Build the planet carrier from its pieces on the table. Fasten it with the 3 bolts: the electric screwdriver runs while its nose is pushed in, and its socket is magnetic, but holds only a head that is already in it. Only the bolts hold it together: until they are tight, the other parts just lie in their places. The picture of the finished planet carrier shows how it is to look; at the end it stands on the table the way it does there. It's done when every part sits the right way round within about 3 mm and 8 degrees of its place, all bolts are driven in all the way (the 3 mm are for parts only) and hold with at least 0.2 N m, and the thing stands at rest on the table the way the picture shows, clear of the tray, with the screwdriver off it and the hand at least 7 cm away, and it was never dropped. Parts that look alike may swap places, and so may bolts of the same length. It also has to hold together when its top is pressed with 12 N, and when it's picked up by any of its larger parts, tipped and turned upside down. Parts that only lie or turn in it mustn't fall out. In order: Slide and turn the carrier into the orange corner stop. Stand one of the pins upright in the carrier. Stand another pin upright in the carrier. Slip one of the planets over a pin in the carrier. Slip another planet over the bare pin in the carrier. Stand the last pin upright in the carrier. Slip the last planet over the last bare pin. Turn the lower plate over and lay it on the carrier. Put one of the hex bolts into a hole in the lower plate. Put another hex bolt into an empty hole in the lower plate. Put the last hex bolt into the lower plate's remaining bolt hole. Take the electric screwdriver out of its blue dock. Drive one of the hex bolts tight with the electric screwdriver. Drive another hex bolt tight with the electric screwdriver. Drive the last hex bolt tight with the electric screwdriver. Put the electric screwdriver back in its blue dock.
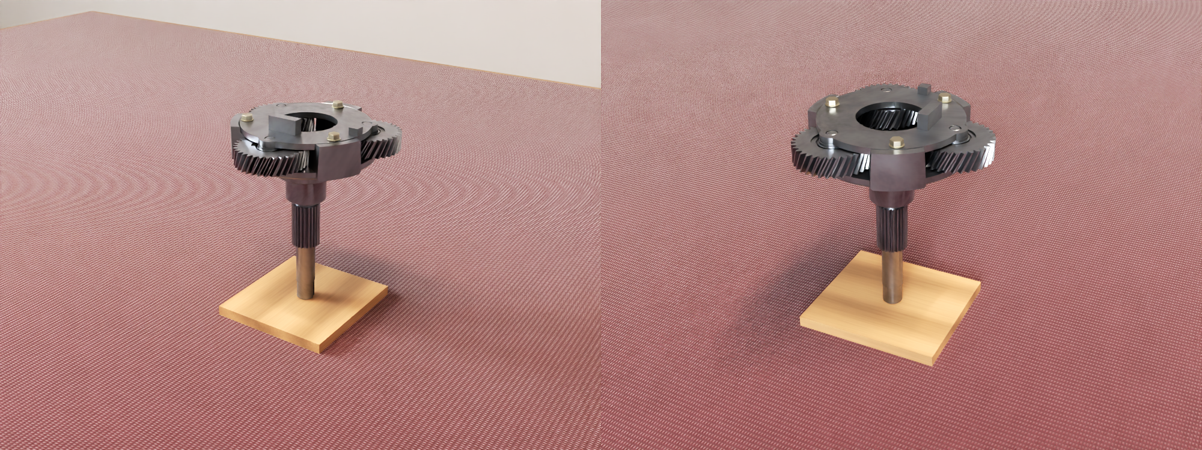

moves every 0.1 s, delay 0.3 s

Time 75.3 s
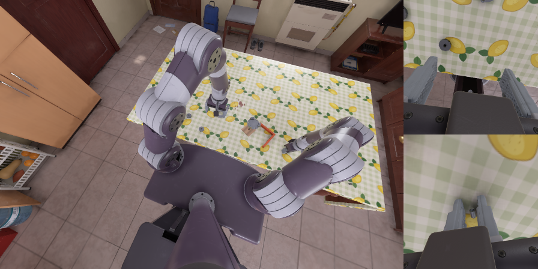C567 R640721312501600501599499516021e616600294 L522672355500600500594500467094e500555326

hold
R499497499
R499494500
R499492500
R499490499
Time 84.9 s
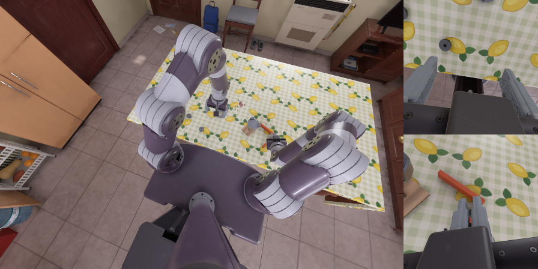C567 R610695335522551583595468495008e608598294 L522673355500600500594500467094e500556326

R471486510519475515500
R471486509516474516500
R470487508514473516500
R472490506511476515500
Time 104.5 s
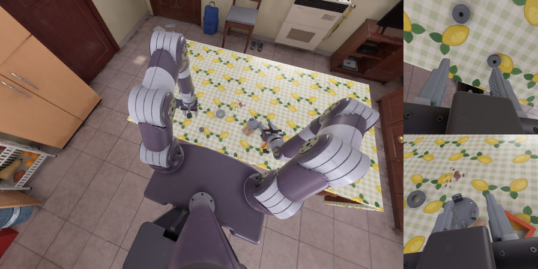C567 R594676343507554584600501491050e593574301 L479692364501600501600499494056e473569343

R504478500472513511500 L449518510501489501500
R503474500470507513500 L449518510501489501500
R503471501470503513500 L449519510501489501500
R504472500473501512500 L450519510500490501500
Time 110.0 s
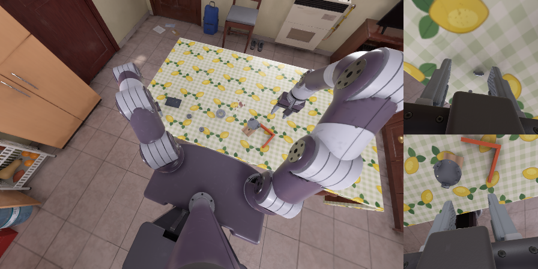C567 R599653342501600501591500458050e578547295 L420718376500600501594500534056e434598348

L503499499500525500500
L504499499500528500500
L504499498500530500500
L503499499501530500500
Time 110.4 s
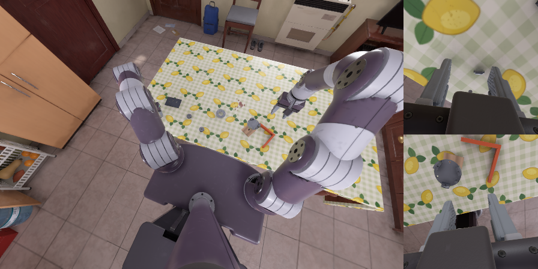C567 R599653342501600501591500458050e578547295 L421718376500600500599500513056e435597348

L503499499501530500500
L503499498500530500488
L504499498500530500500
L504499499500530500471
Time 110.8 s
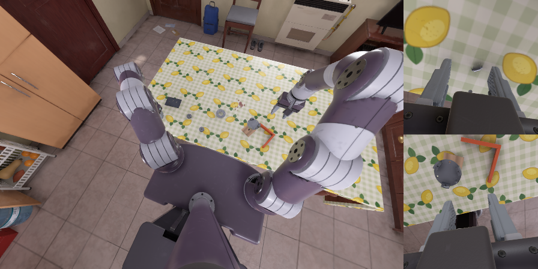C567 R599653342501600501591500458050e578547295 L422718375500600501595500469056e435597348

L505499499500530500500
L505499499500530500494
L505499499500528500500
L506499498500525500500
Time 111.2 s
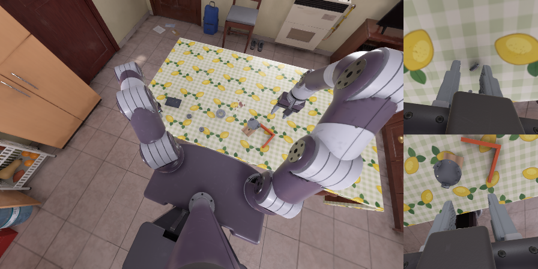C567 R599653342501600501591500458050e578547295 L424718375500600501572500430027e436597349

L506499498500518500500
L506498499500511500500
L504498500501505500500
L501499500501502500500
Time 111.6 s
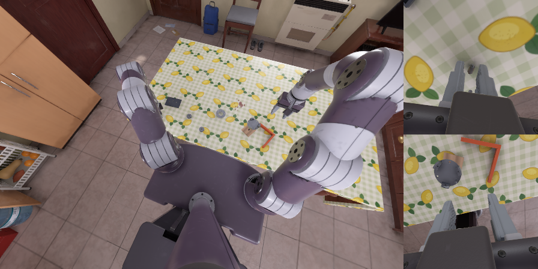C567 R599653342501600501591500458050e578547295 L426718375500600500539500408021e438597349

L500499499
hold
hold
hold
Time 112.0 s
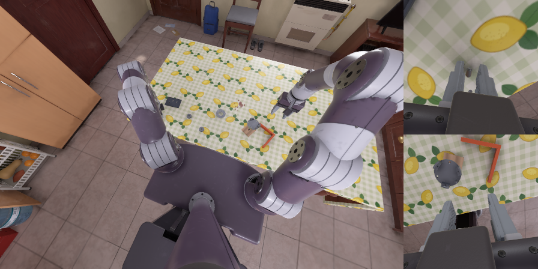C567 R599653342501600501591500458050e578547295 L427718375500600501532501405021e438597349

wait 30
L500501499
L500502500
L501503500
L501504499
L501504498
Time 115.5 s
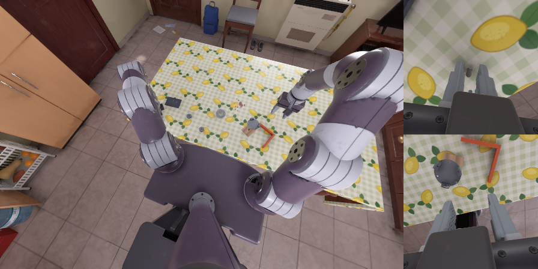C567 R599653342501600501591500458050e578547295 L427719375500600501532501405021e438597349

L500503499
L500503499
L500503499
L501503499
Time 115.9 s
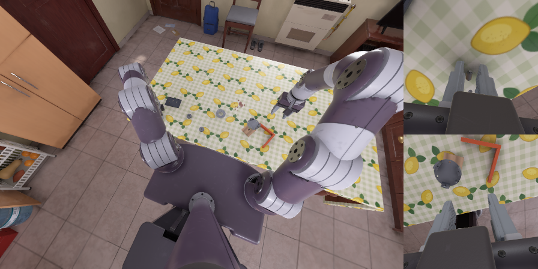C567 R599653342501600501591500458050e578547295 L427721375500600501532501405021e438599349

L501503499
L500499499500500500479
hold
hold
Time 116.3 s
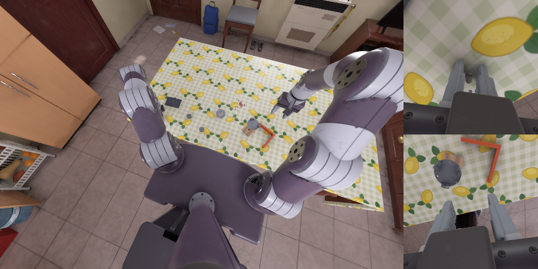C567 R599653342501600501591500458050e578547295 L427722375500600501532501405021e438601350

hold
hold
hold
hold
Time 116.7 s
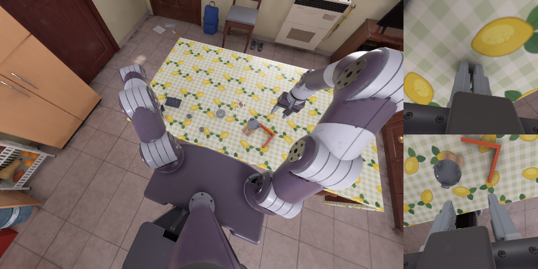C567 R599653342501600501591500458050e578547295 L427722375500600501532500405009e438600350

L501497499
L501496499
L500493499
L500491499
L500488499
L500487499
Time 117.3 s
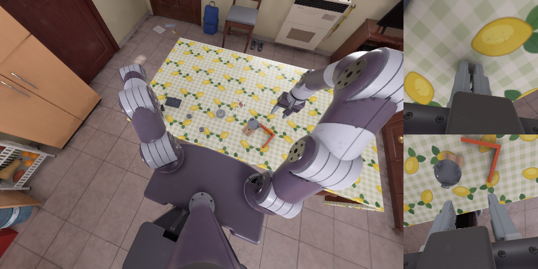C567 R599653342501600501591500458050e578547295 L427721375500600501532500405009e438599349

L500491499
hold
hold
hold
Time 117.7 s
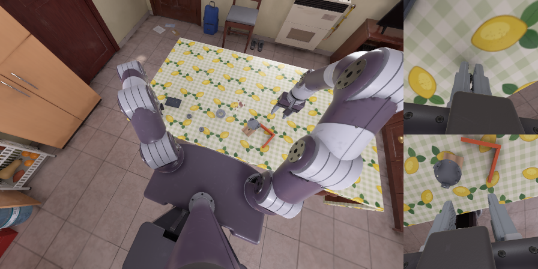C567 R599653342501600501591500458050e578547295 L427717375500600501532501405009e438595349

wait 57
L501498499
L503494499
L508492498502500501500
L515492497503500501500
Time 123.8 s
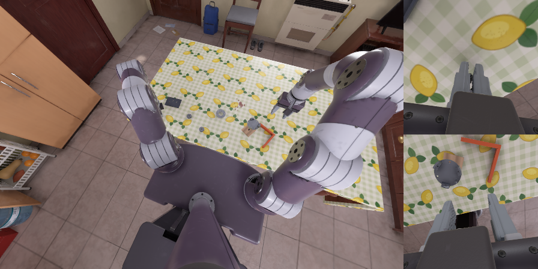C567 R599653342501600501591500458050e578547295 L427717375500600501532500405009e438595349

L525493496505500502500
L535492496508501502500
L543492495511501502500
L548491495513500501500e534488497
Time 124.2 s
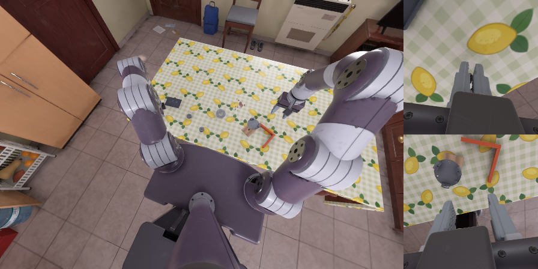C567 R599653342501600501591499458050e578547295 L433714375498600505532506405009e443591349

Re500500500 L552490495515500499500
L555490496517500497500
L554491494517500495500
L554489495518500492500
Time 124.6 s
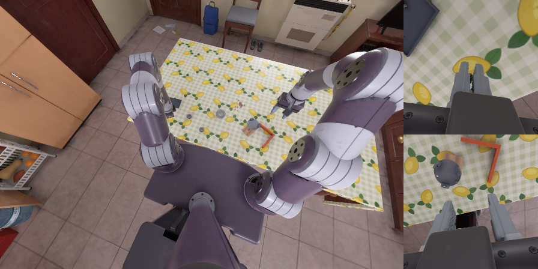C567 R599653342501600501591499458050e578547296 L453711373496597524531524408009e457586347

L555490495518501490500
L556489495517503487500
L555488495516506484500
L556488494515508482500
